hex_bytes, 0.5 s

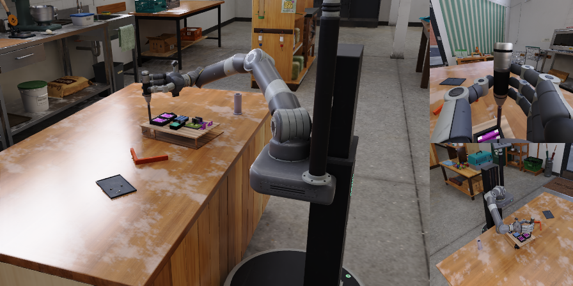R -301 528 1865, -80 0 -60, -60 2 80, 28, tips 0 -26 175, 30 24 178, 0 25 177, -30 24 178. Base. Camera 751, -1 39 92, 100 2 0

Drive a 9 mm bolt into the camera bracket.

8CD80A804800800800EAA800800800800800800800800800800800800800800800
